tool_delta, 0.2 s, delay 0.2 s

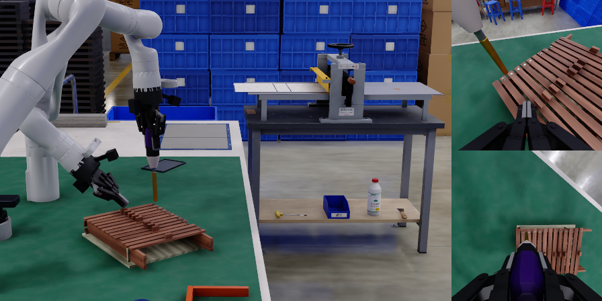R -199 431 1828, 7 100 -4, 59 -7 -81, 34. L -285 582 1776, 72 70 1, -7 8 -99, 0. Camera 669, 0 24 97, 100 0 0

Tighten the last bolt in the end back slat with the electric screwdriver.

R500487504500500500490 L497500503500499500501
